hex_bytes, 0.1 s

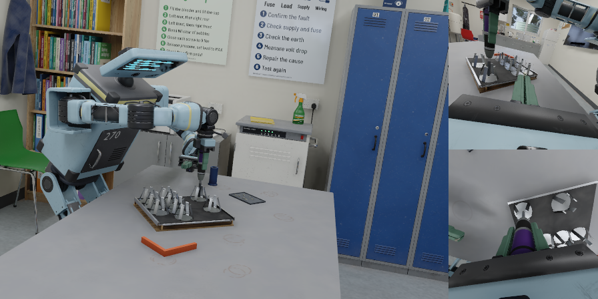R -41 474 1981, 1 100 0, 44 0 -90, 33. L -124 526 2148, -24 0 -97, -97 0 24, 2. Base. Camera 649, 2 20 98, 99 -11 0

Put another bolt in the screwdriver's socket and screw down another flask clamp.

7F97F9753800800800FFF80580389C800800800FF6800800800
